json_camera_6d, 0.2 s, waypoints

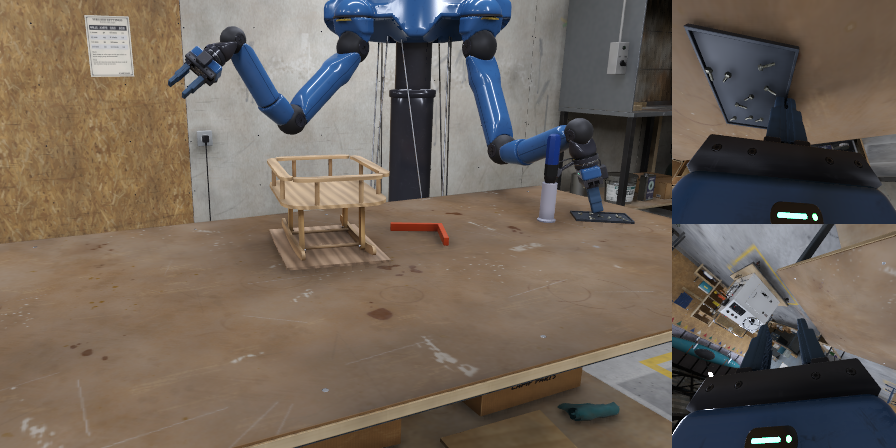R -428 -373 1563, -59 71 -39, 75 66 5, 38. L 744 -48 1636, 30 94 17, 22 -24 94, 3. Base. Camera 406, 0 -96 -26
{"right": {"position": [-0.428, -0.373, 1.563], "rotation": [-0.293, 0.269, 0.918, 0.753, 0.656, 0.048], "gripper": 0.038}, "left": {"position": [0.744, -0.048, 1.636], "rotation": [-0.928, 0.248, 0.279, 0.218, -0.245, 0.945], "gripper": 0.003}, "base": [0.000, 0.000, 0.000]}

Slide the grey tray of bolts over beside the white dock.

{"right": {"position": [-0.428, -0.373, 1.564], "rotation": [-0.293, 0.270, 0.917, 0.753, 0.656, 0.047], "gripper": 0.038}, "left": {"position": [0.737, -0.053, 1.658], "rotation": [-0.927, 0.242, 0.285, 0.222, -0.256, 0.941], "gripper": 0.000}, "base": [0.000, 0.000, 0.000]}
